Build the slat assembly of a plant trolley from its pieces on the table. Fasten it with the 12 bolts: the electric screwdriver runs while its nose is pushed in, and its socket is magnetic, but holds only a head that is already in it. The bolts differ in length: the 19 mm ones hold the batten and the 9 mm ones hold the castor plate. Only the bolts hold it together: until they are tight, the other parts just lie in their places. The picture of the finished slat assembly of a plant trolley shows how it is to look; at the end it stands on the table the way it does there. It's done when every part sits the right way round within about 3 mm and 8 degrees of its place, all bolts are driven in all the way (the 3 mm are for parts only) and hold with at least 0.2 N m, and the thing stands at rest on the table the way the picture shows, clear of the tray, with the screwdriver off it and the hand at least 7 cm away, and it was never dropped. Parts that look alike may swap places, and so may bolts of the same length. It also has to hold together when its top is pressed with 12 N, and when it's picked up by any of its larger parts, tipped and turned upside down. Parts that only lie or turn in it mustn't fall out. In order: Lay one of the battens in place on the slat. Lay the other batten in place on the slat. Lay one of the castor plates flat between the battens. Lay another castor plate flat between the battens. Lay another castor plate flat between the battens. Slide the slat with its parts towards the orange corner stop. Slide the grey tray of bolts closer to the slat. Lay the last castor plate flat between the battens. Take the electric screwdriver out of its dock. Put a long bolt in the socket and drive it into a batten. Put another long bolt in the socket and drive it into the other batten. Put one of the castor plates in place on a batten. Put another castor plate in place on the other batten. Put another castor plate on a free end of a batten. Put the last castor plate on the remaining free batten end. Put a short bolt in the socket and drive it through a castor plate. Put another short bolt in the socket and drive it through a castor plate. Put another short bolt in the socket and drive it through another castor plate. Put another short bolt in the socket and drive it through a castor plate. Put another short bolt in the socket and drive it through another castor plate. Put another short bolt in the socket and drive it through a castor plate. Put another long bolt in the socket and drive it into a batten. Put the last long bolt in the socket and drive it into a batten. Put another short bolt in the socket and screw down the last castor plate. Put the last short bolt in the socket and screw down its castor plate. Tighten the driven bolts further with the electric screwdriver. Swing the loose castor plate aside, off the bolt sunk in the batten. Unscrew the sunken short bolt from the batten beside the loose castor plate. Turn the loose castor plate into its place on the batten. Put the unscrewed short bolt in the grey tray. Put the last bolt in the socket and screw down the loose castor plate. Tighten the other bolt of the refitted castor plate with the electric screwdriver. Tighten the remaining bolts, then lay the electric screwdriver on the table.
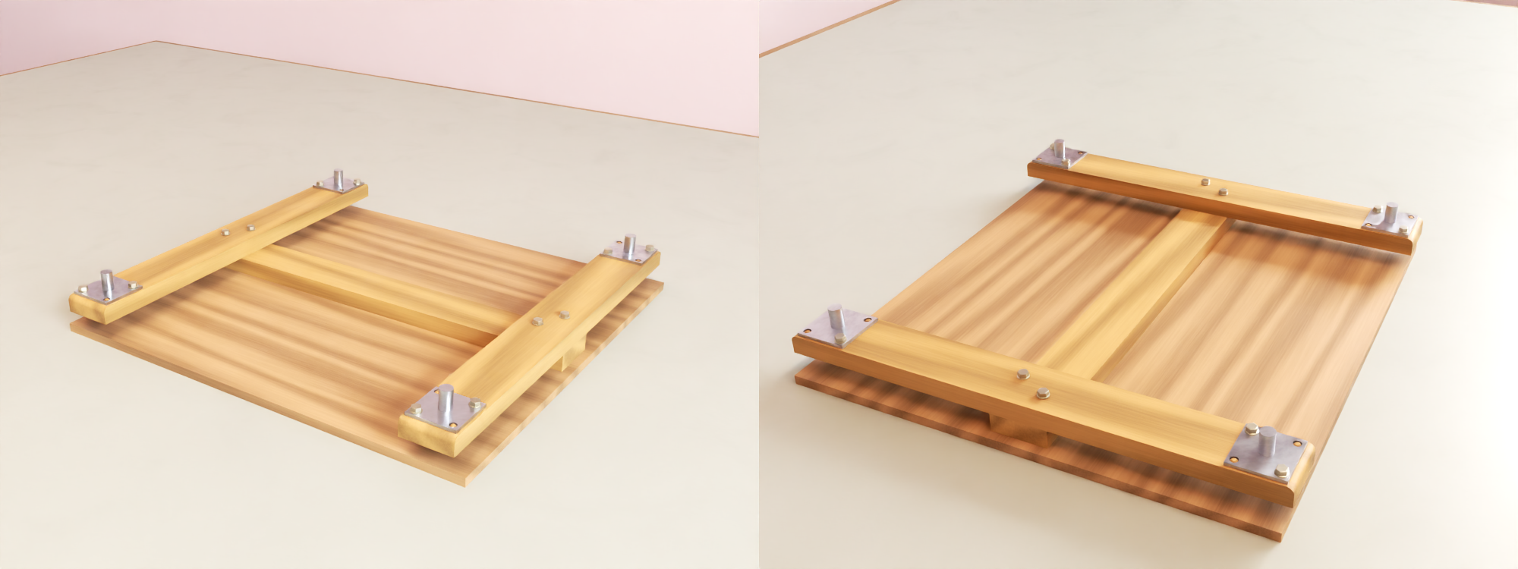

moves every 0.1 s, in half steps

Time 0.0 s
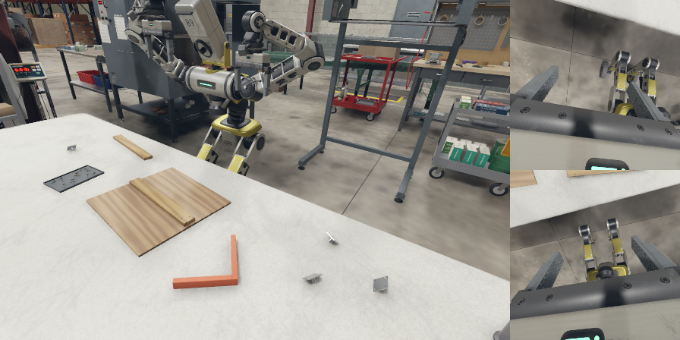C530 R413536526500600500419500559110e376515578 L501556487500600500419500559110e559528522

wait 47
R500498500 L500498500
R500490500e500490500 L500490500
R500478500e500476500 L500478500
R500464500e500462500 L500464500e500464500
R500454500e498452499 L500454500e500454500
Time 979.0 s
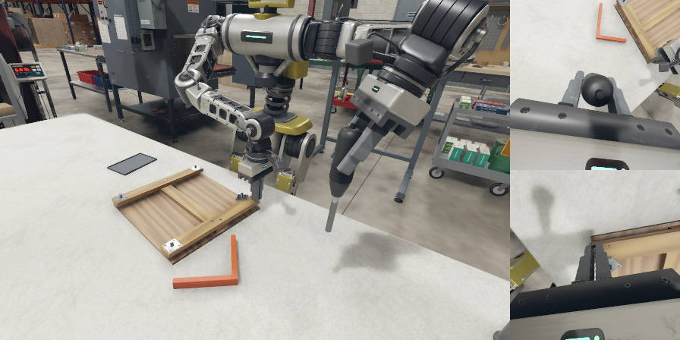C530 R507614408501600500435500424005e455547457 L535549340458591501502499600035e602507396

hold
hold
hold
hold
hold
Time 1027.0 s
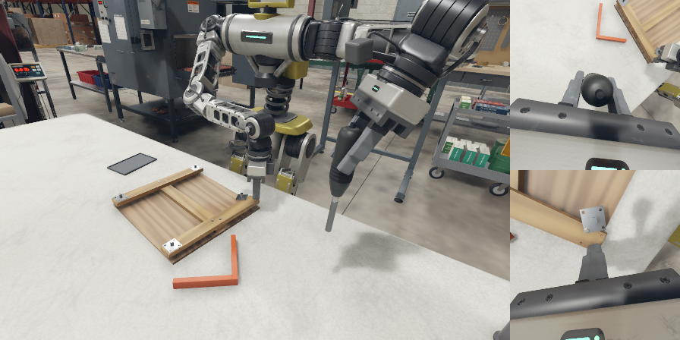C530 R506614409500600500509500600000e460557463 L535549340458591501502499600035e602507396

hold
hold
hold
hold
hold
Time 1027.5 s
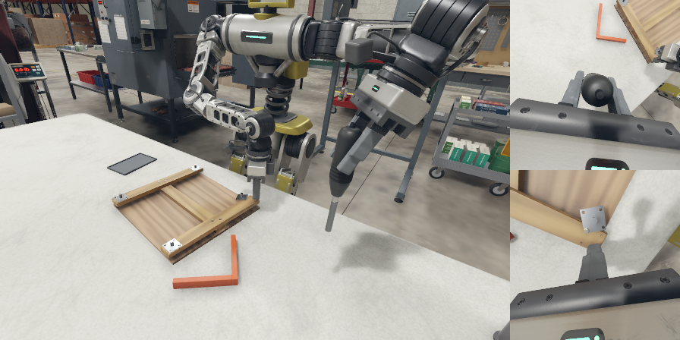C530 R506614409500600500509500600000e460557463 L535549340458591501502499600035e602507396

hold
hold
hold
hold
hold
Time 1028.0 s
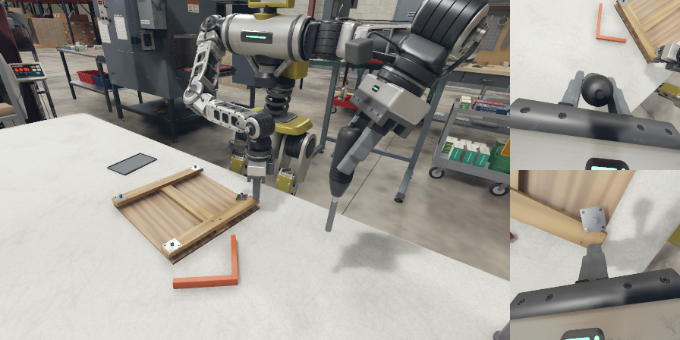C530 R506614409500600500509500600000e460557463 L535549340458591501502499600035e602507396

hold
hold
hold
hold
hold
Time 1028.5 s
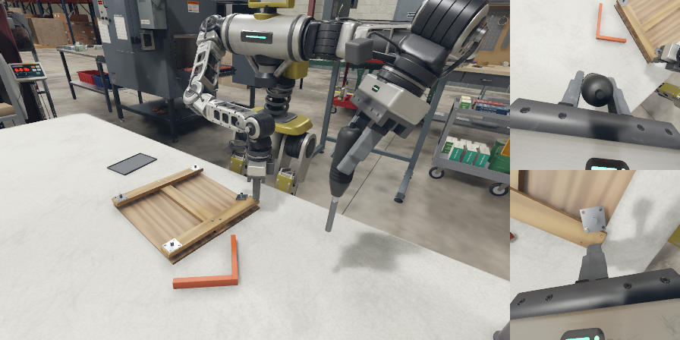C530 R506614409500600500509500600000e460557463 L535549340458591501502499600035e602507396

hold
hold
hold
hold
hold
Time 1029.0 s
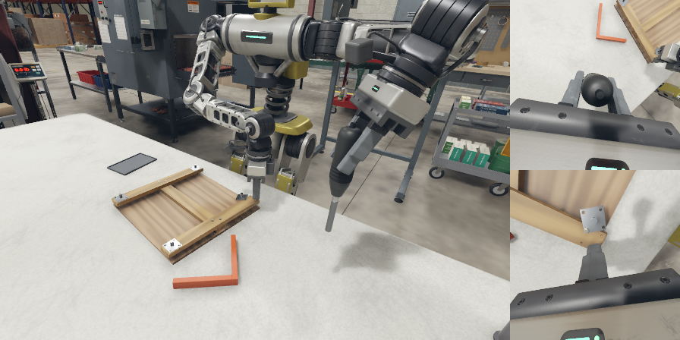C530 R506614409500600500509500600000e460557463 L535549340458591501502499600035e602507396

hold
hold
hold
hold
hold
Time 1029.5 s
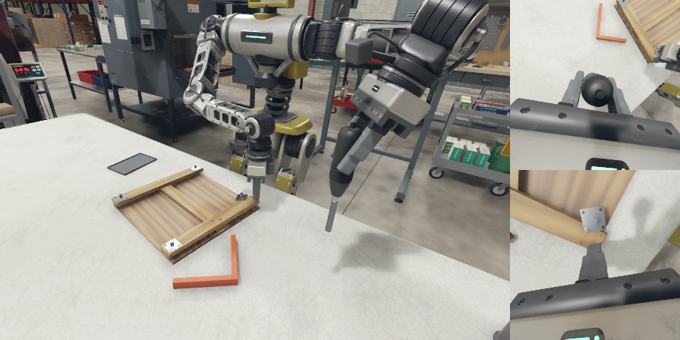C530 R506614409500600500509500600000e460557463 L535549340458591501502499600035e602507396

hold
hold
hold
hold
hold
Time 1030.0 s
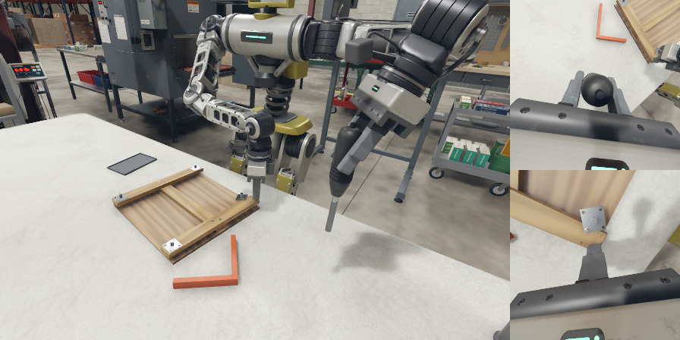C530 R506614409500600500509500600000e460557463 L535549340458591501502499600035e602507396

hold
hold
hold
hold
hold
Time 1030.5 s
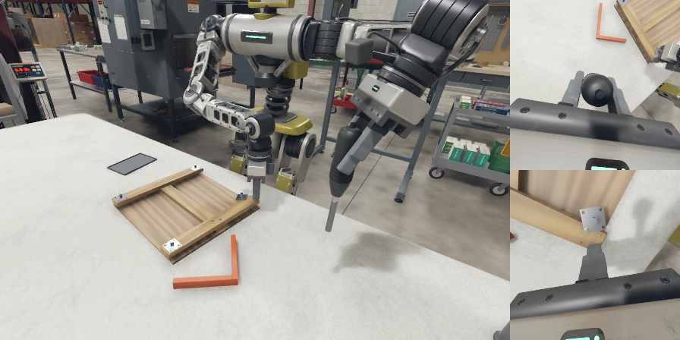C530 R506614409500600500509500600000e460557463 L535549340458591501502499600035e602507396

hold
R500500500500500500514
R500498500500500500512
hold
R500494500
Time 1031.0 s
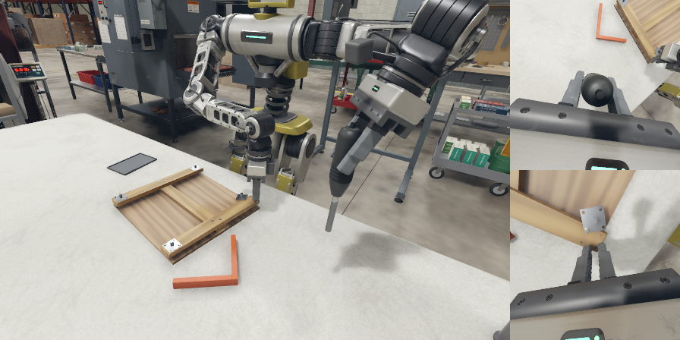C530 R506613409500600500509500600012e460557463 L535549340458591501502499600035e602507396

R500490500
R500490500
R500492500
R500496500500500500504
hold
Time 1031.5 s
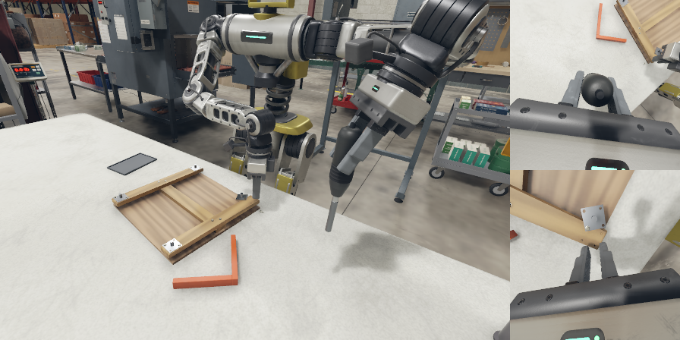C530 R506611408500600500509500600016e460557463 L535549340458591501502499600035e602507396

R500500500500500500497
hold
hold
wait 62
R500496500
R500486500
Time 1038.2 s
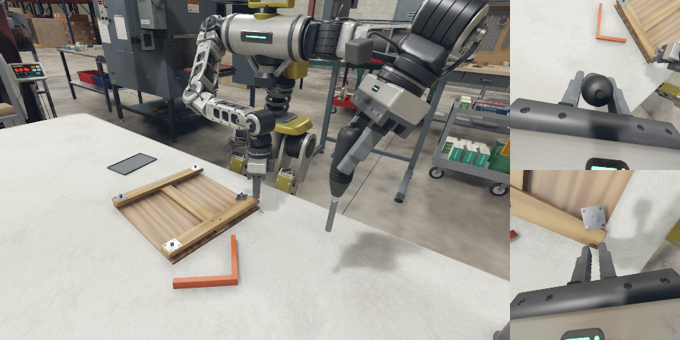C530 R506611408500600500509500600013e460556463 L535549340458591501502499600035e602507396

R500480500500492500500
R499480502498476499500
R496486502498456499505
R493492503498438499500
R492498502498430499500e476484492
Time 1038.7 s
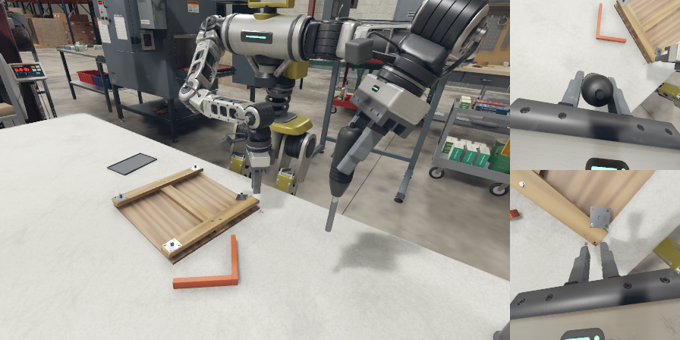C530 R506607409500600499479501598018e457555462 L535549340458591501502499600035e602507396

R492500502497426498500
R493498503497426498500
R493498503497426501500
R493498503497426501500
R493500503496426500500
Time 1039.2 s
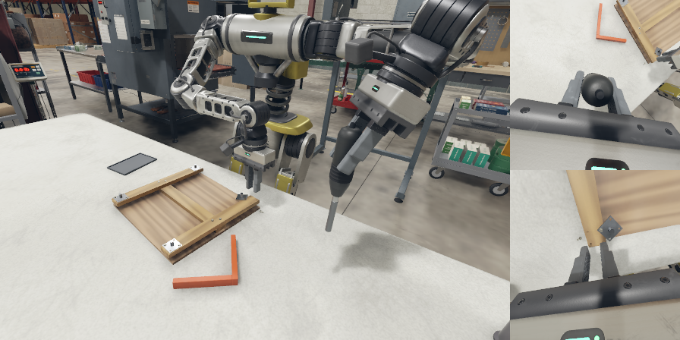C530 R504607409502600497427503568018e451551461 L535549340458591501502499600035e602507396

R491500504496426500500e477482495
R492500502494426501500
R492498502494426501504
R493500503496426502500
R492500502496426502500
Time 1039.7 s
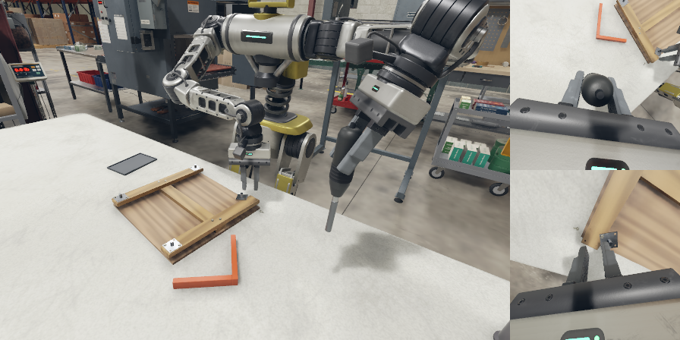C530 R502607410504600495400504500022e445547460 L535549340458591501502499600035e602507396

R491500504494426501500
R491500504493426503500
R492500505493426503500e483480497
R493500503493426503503
R492502502493426503500
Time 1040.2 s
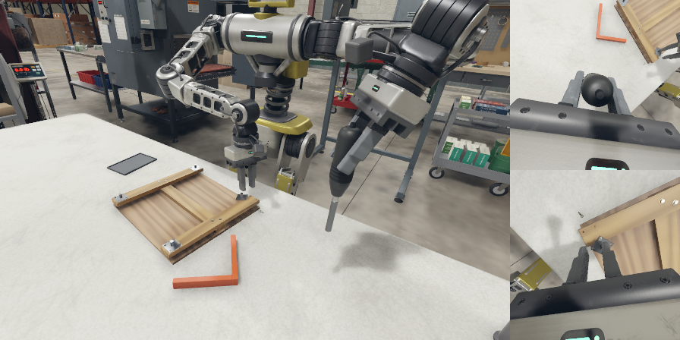C530 R500607411506600492423499437024e441543460 L535549340458591501502499600035e602507396

R492502502493426503496
R493500503492426505500
R492502505492428505500
R492502505492428505500
R493502503491426506500e489480495
